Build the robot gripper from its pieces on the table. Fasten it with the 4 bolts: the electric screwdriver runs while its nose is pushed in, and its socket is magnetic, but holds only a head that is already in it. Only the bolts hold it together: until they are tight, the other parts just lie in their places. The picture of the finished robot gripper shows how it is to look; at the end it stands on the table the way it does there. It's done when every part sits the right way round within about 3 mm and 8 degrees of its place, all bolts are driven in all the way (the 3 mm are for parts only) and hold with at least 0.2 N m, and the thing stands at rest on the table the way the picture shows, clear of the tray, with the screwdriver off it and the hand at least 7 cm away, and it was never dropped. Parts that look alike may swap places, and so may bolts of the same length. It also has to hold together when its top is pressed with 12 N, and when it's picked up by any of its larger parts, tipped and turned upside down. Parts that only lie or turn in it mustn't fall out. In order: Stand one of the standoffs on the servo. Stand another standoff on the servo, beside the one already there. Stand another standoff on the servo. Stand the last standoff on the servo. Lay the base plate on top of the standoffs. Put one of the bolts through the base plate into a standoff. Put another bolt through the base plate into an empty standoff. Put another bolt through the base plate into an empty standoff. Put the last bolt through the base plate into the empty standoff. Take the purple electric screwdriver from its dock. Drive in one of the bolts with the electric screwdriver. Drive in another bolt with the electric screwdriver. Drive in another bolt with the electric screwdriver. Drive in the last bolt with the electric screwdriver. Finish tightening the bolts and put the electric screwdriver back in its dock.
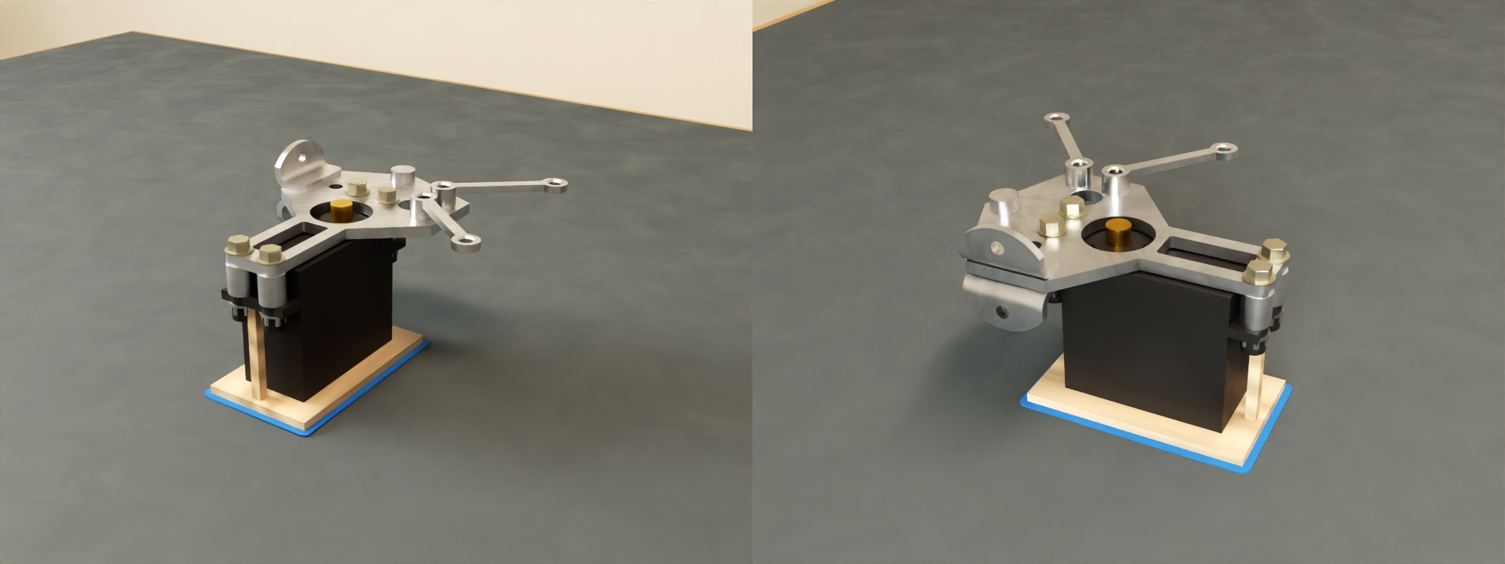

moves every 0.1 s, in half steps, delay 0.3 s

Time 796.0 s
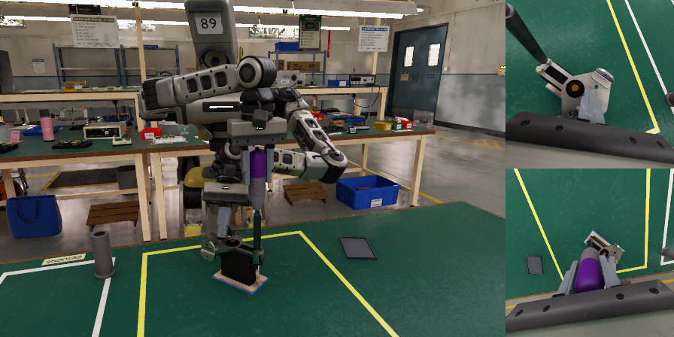C516 R501554412500600500404500472036e444512454 L480594426490581442401500517000e554564477

hold
hold
hold
hold
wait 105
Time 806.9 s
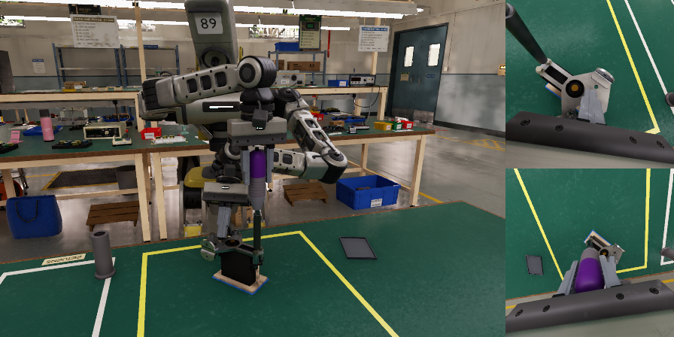C516 R501554412500600500404500472036e444512454 L480594426490581442401500517000e554564477

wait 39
R499498497
R494498494
R491498495
R493500496
hold
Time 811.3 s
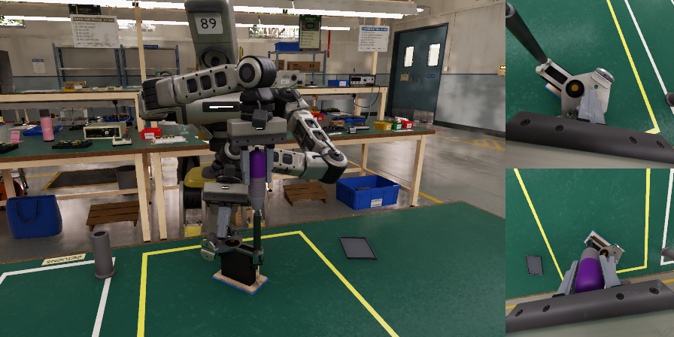C516 R501554412500600500404500472036e444512454 L480594426490581442401500517000e554564477

hold
hold
hold
hold
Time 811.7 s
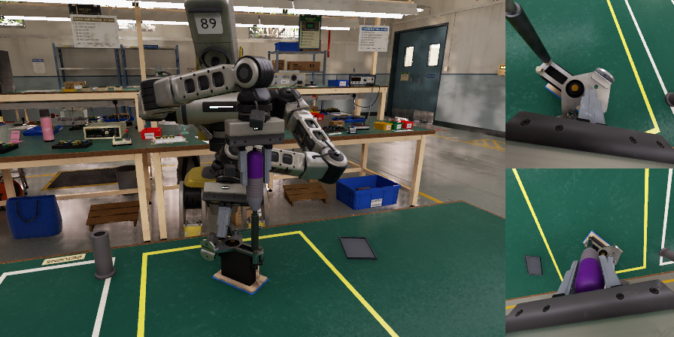C516 R500554411500600500404500472036e443512454 L480594426490581442401500517000e554564477

hold
hold
hold
hold
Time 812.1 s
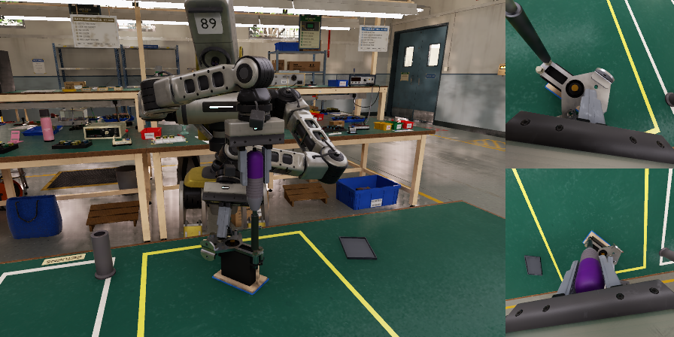C516 R500554411500600500404500472036e443512454 L480594426490581442401500517000e554564477

R500502500
R500508500
R499510497
R499510497
R498508499
R500510500
hold
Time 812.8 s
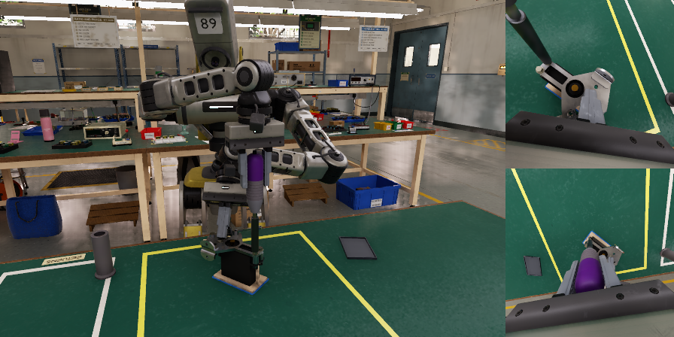C516 R500556411500600500404500472036e442513454 L480594426490581442401500517000e554564477

R501508498
hold
R498508499
hold
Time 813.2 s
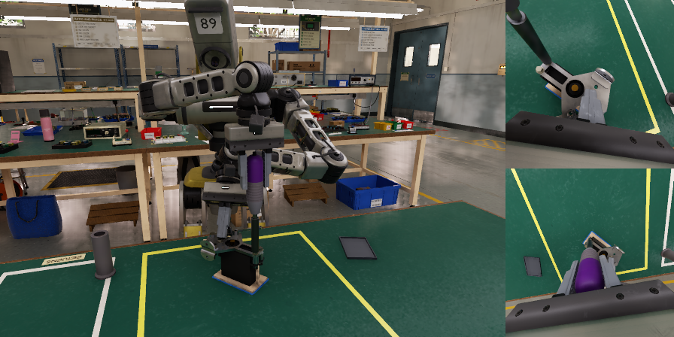C516 R500557411501600499404501472036e442514454 L480594426490581442401500517000e554564477

R498508499
R498504499
hold
R501506498
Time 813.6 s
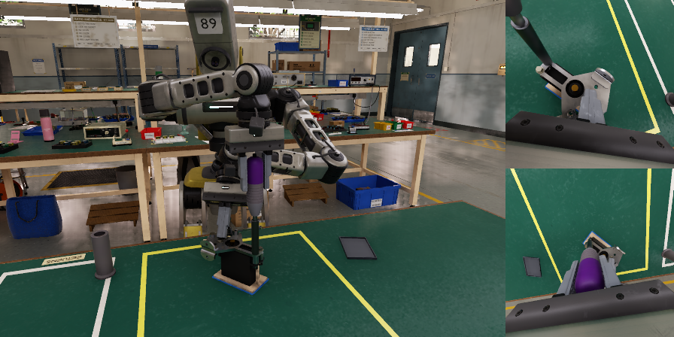C516 R500558411501600499404501472036e442514453 L480594426490581442401500517000e554564477

R499508497
hold
hold
R500508500
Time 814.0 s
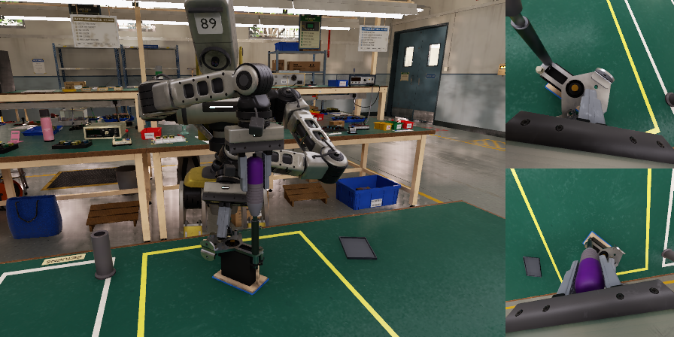C516 R500558411501600499404501472036e442514453 L480594426490581442401500517000e554564477

hold
hold
R499508497
hold
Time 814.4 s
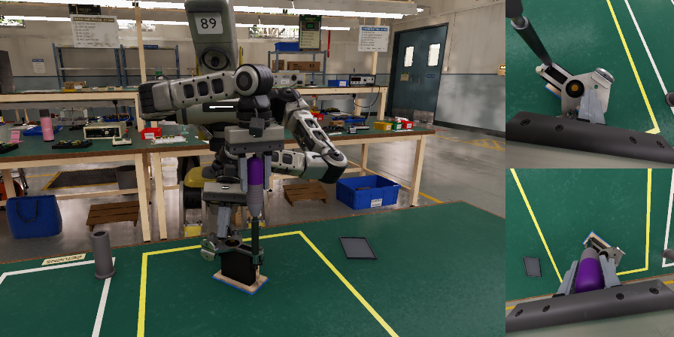C516 R500558411501600499404501472036e442514453 L480594426490581442401500517000e554564477

hold
hold
hold
hold
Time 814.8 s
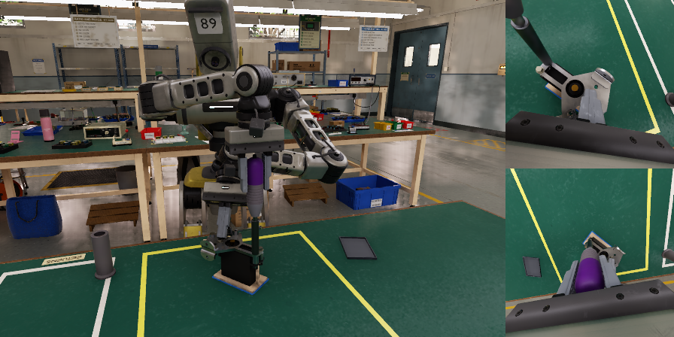C516 R500558411501600499404501472036e442514453 L480594426490581442401500517000e554564477

hold
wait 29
R499500497
R499492497
R498486499
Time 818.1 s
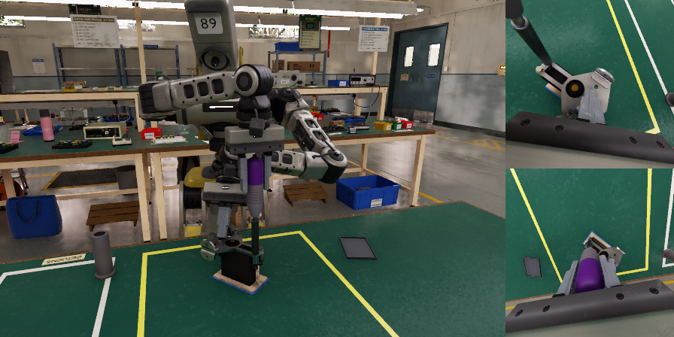C516 R500558411501600499404501472036e442514453 L480594426490581442401500517000e554564477

R499480502
R504482509
R511492516
R513500517
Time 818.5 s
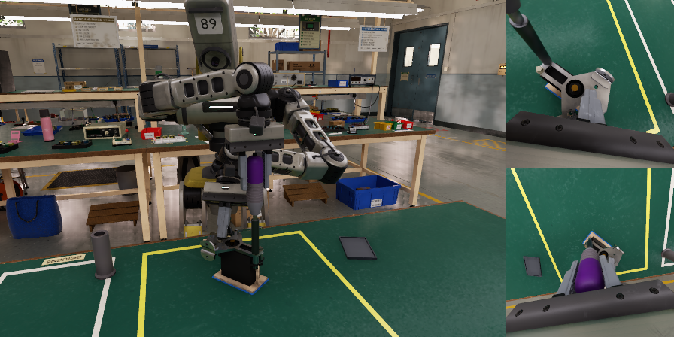C516 R500556411501600500404501472036e442514454 L480594426490581442401500517000e554564477

R511502516
R508504510
R504504505
hold
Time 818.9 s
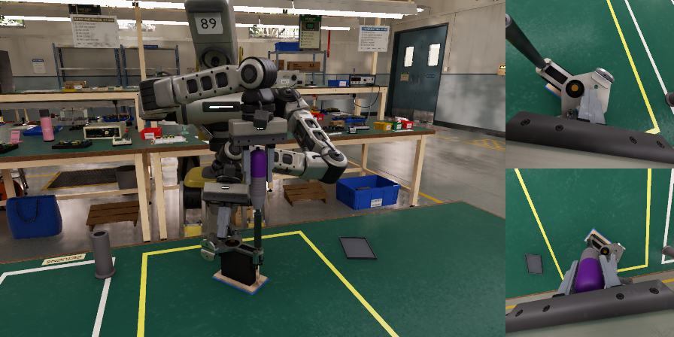C516 R502555415500600499404500472036e442513454 L480594426490581442401500517000e554564477

hold
R499500497
hold
hold
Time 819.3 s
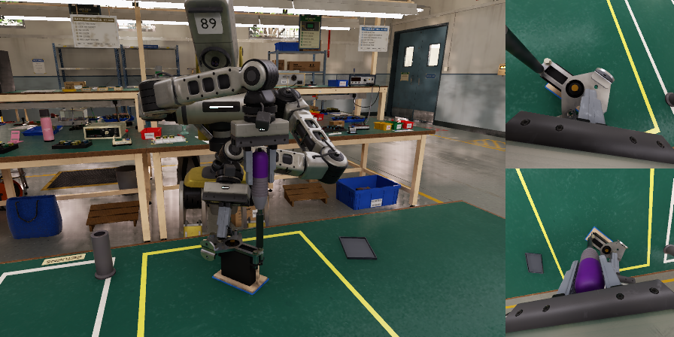C516 R502556416500600500404500472036e442513454 L480594426490581442401500517000e554564477

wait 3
R500504500
R501508498
R499510497
R501512498
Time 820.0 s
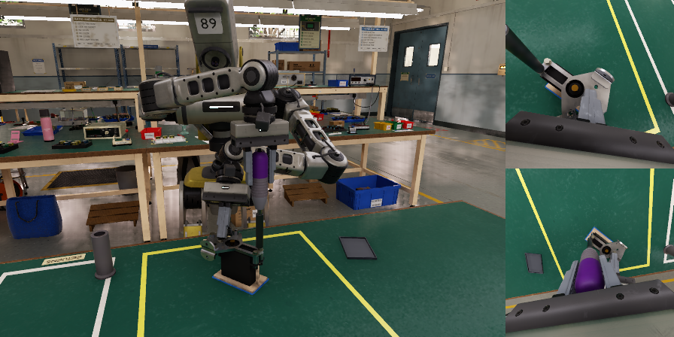C516 R502556416500600500404500472036e442513454 L480594426490581442401500517000e554564477

L504518500
hold
hold
R502508501
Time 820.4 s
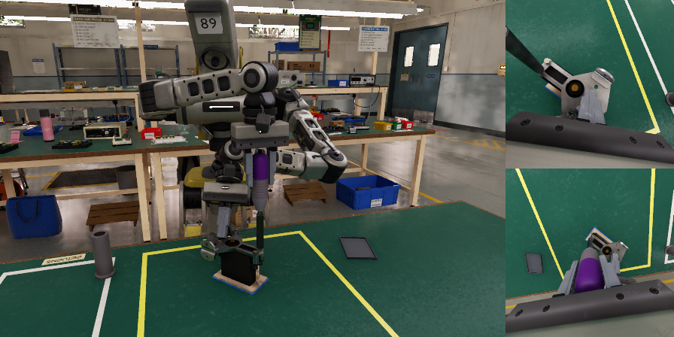C516 R503557416501600499404501472036e442514454 L480594426490581442401500517000e554564477

hold
R498510499
L504518500504500498500
R498504499
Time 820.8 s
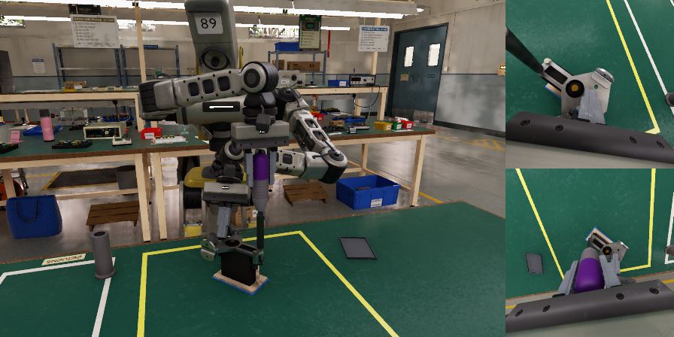C516 R503557416501600499404501472036e442514453 L480594426490580441401500517000e554564477

R499506497 L504516500
R499508497
hold
R498508499 L504518500
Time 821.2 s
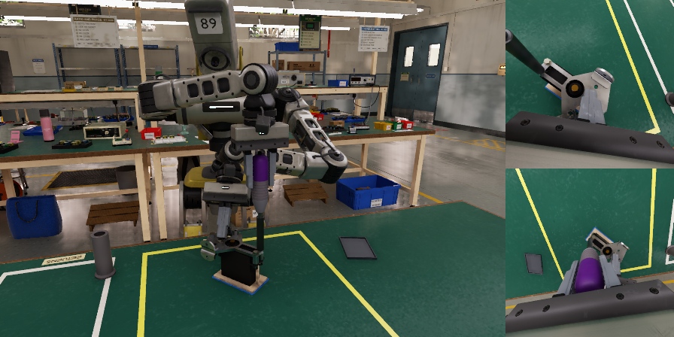C516 R502558416501600499404501472036e441514453 L480594426490580441401500517000e554564477

hold
hold
hold
hold
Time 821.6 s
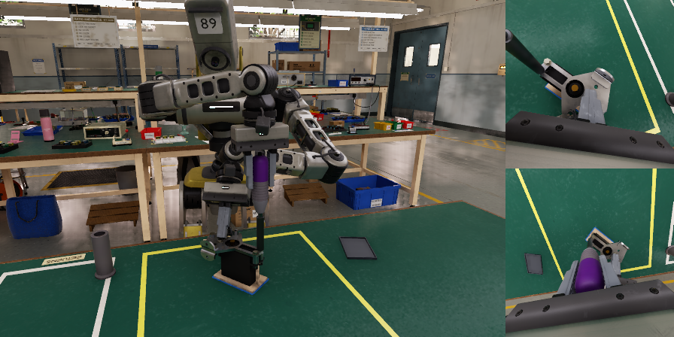C516 R502558416501600499404501471036e441514453 L480594426490580441401500517000e554564477

Re501492503
hold
hold
L504516500
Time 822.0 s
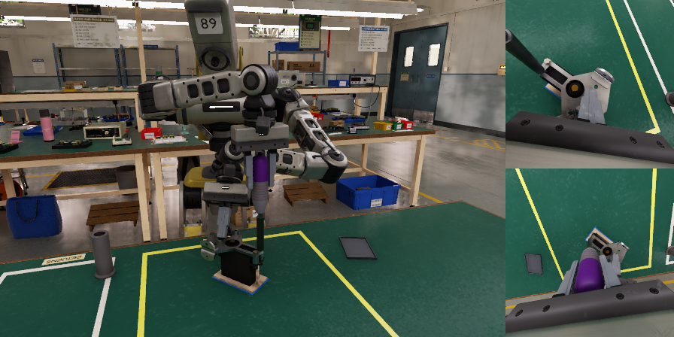C516 R502558416501600499404501471036e441514453 L480594426490580441401500517000e554564477

hold
hold
hold
hold
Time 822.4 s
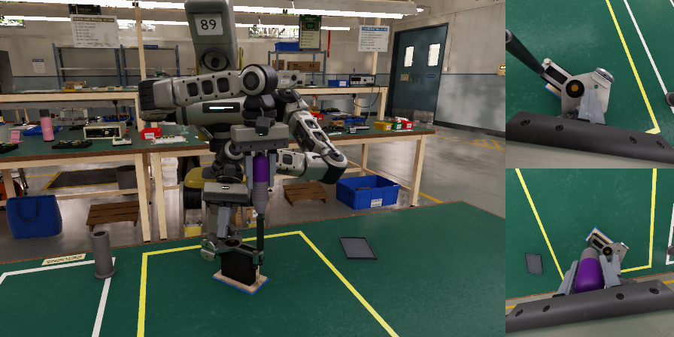C516 R502558416501600499404501472036e441513454 L480594426490580441401500517000e554564477

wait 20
R499500497
R498492499
R498488499
R499480497
R495480492
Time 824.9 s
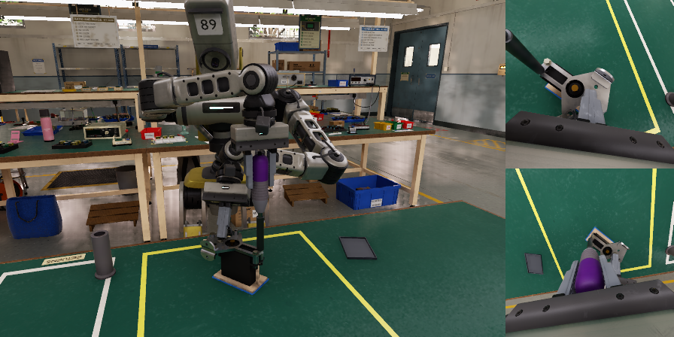C516 R502557416501600500404501472036e441513454 L480594426490580441401500517000e554564477

R492490486
R489498480
R491502481
R494504487
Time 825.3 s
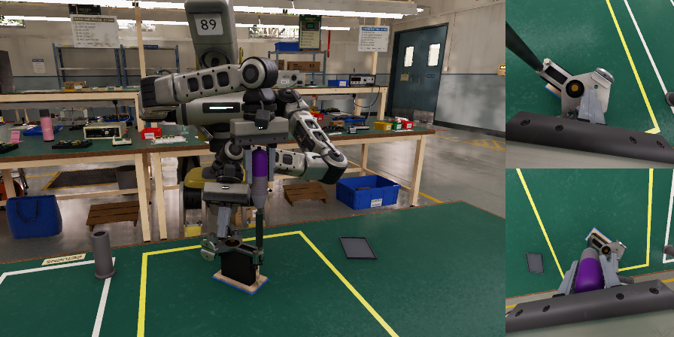C516 R502555415500600500404500472036e442511454 L480594426490580442401500517000e554564477

R495504492
hold
L504518500
hold
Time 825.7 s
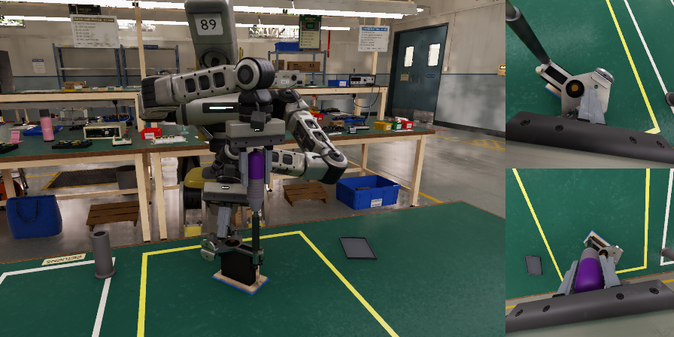C516 R500555412500600500404500472036e443512454 L480594426490580442401500517000e554564477

L504516500
hold
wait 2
R501500498
R501504498
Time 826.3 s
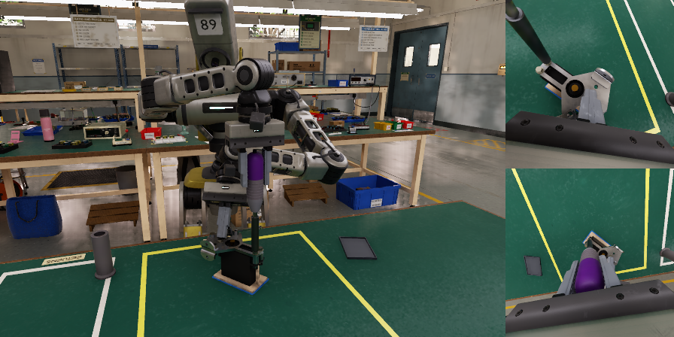C516 R500555411500600500404500472036e443512454 L480594426490580442401500517000e554564477

R500508500
R500510500
R498510499
R499512497
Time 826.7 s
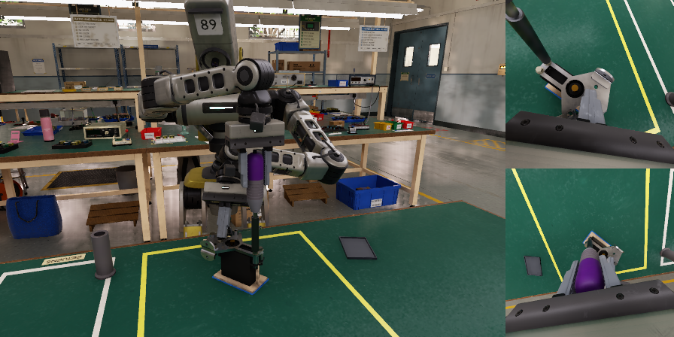C516 R500556411500600500404500472036e443512454 L480594426490580442401500517000e554564477

hold
R501508498
L504518500
hold
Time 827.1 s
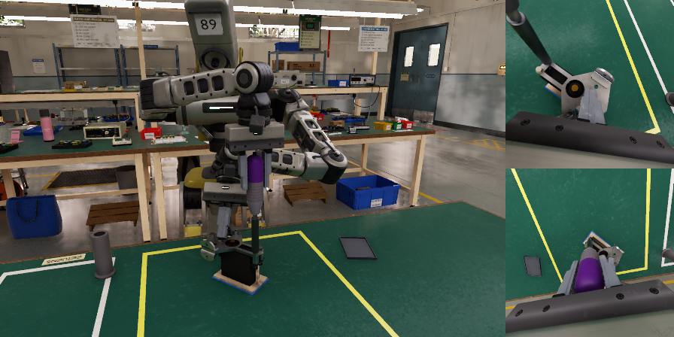C516 R500557411501600500404501472036e442513454 L480594426490580441401500517000e554564477

R501506498 L504516500
hold
R499508497
hold
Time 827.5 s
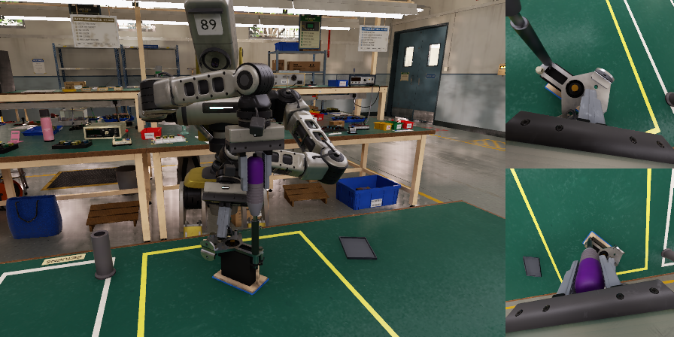C516 R500557412501600500404500472036e442513454 L480594426490580441401500517000e554564477

hold
R501508498
hold
hold
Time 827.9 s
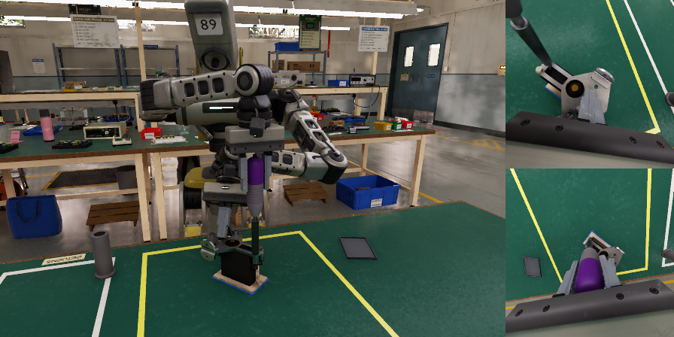C516 R500558411501600500404501472036e442513454 L480594426490580441401500517000e554564477

hold
hold
hold
hold
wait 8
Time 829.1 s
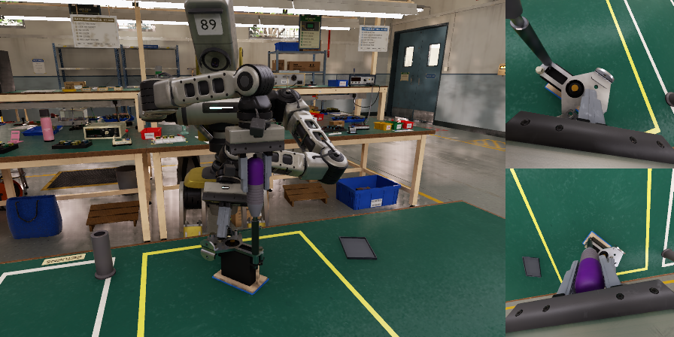C516 R500558412500600500404500472036e442513454 L480594426490580441401500517000e554564477

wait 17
R498500499
R497492498
R498486499
R502480501
R506480506
R511488513
R513496517
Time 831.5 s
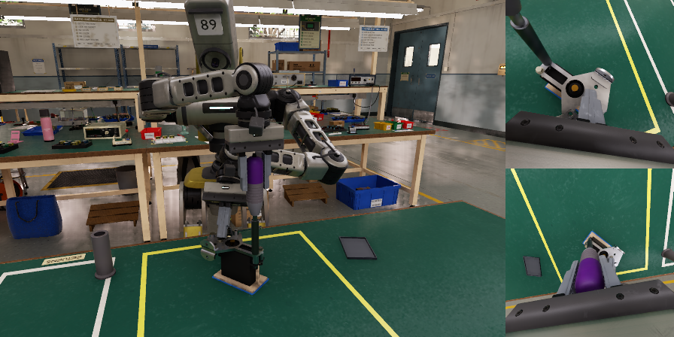C516 R500557411501600500404501472036e442513454 L480594426490580442401500517000e554564477

R513500517
R510504511
R504506505
hold
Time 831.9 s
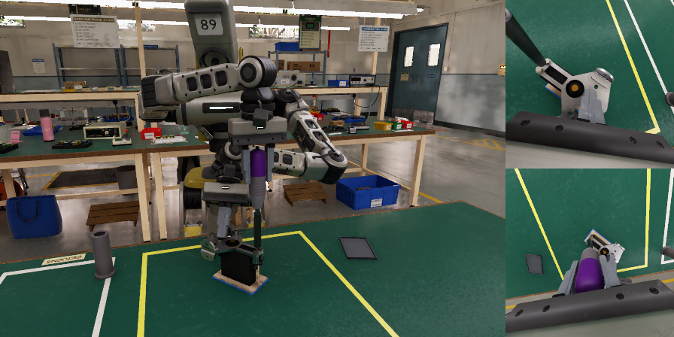C516 R501554414500600500404500472036e443511454 L480594426490580442401500517000e554564477

R501502498
hold
hold
hold
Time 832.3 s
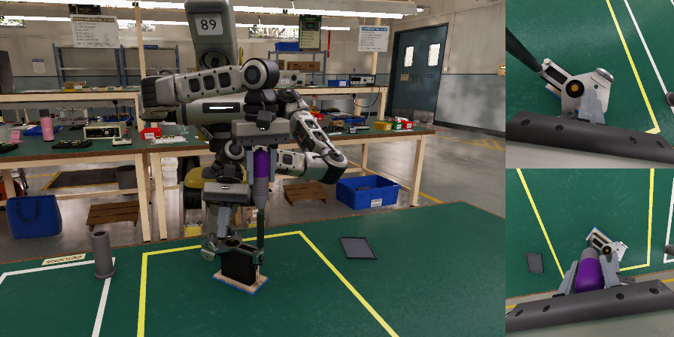C516 R503555416500600500404500472036e443512454 L480594426490580442401500517000e554564477

hold
hold
hold
R498502499
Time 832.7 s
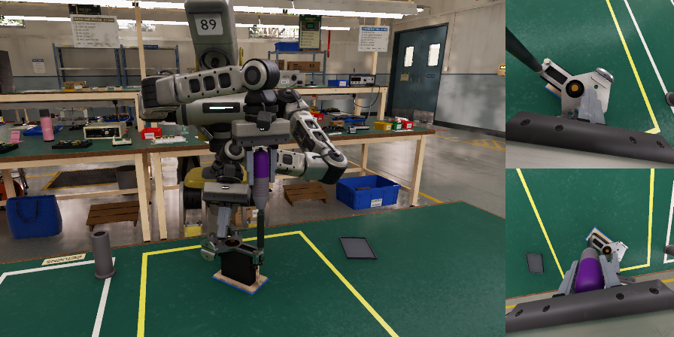C516 R503555416500600500404500472036e443512454 L480594426490580442401500517000e554564477

R498506499
R501510498
R501510498
R501512498
L504518500
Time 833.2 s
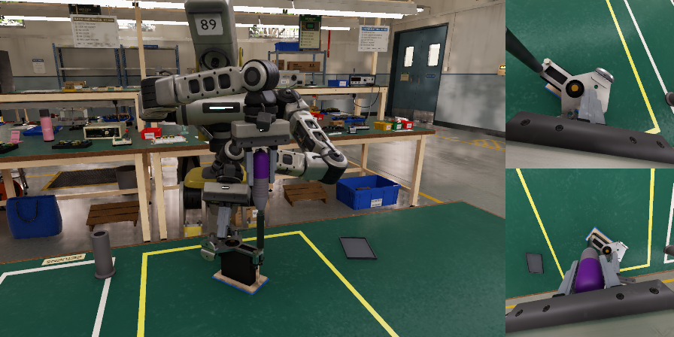C516 R503556416500600500404500472036e442512454 L480594426490580442401500517000e554564477

hold
hold
R499506497
R499508497
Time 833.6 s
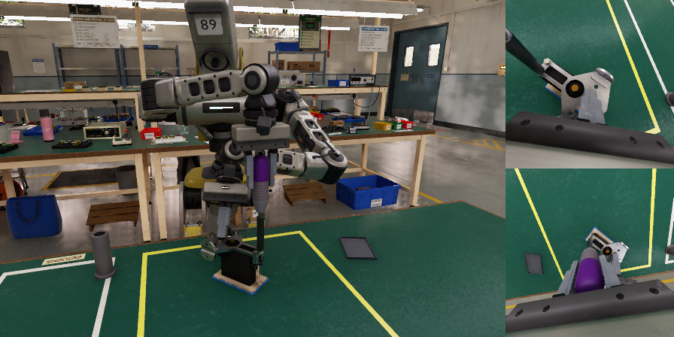C516 R503558416500600500404500472036e442513454 L480594426490580441401500517000e554564477

hold
hold
R501508498
hold
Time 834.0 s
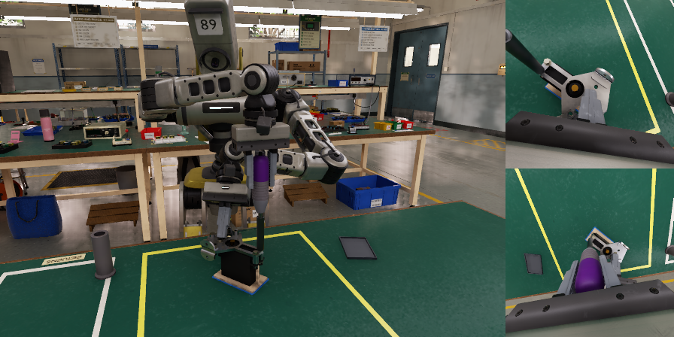C516 R503558416501600500404500472036e442513454 L480594426490580441401500517000e554564477

hold
R499508497
hold
hold
hold
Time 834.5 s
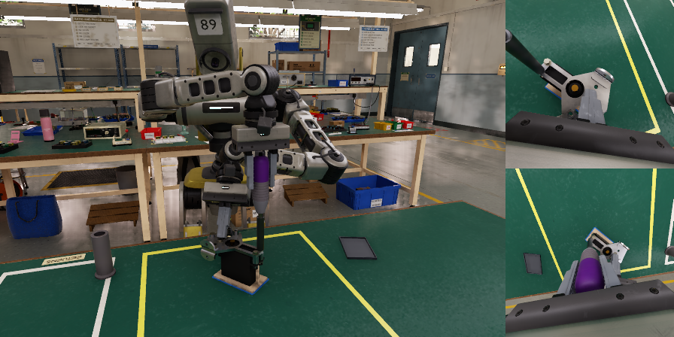C516 R503558416500600499404500470036e442513454 L480594426490580441401500517000e554564477

hold
hold
hold
hold
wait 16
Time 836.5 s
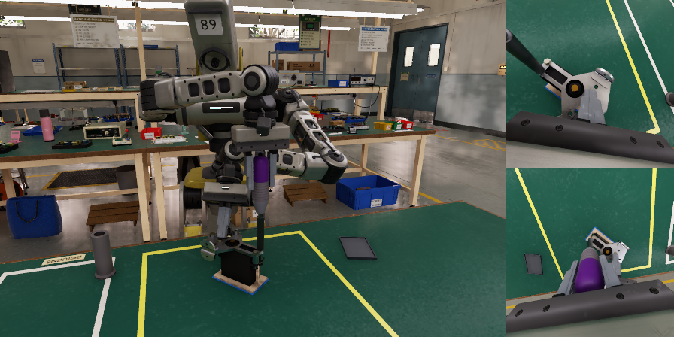C516 R503558416501600500404500472036e442513454 L480594426490580441401500517000e554564477

hold
hold
hold
hold
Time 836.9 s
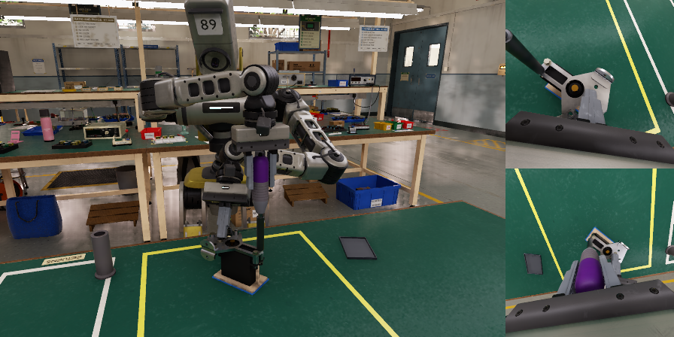C516 R503558416501600500404500472036e442513454 L480594426490580441401500517000e554564477

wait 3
R499500497
R499494497
R499488497
R500484496 L504516500
R496482491
R490490485
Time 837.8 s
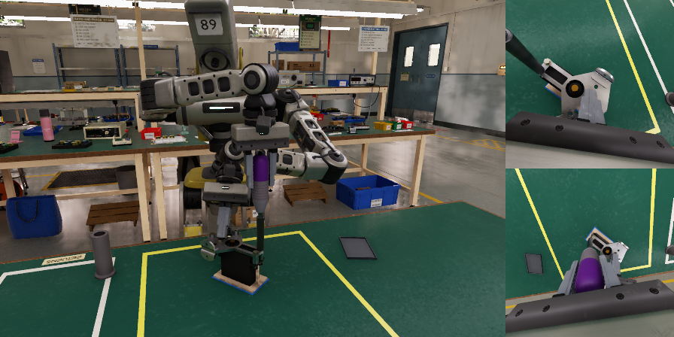C516 R503557416501600500404501472036e442513454 L480594426490580441401500517000e554564477

R486498480
R486502480
R491506488
R497506494
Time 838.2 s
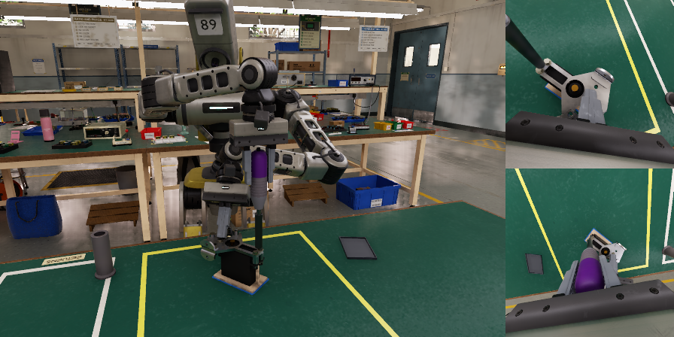C516 R501555414500600500404500472036e443511454 L480594426490580442401500517000e554564477

hold
hold
hold
hold
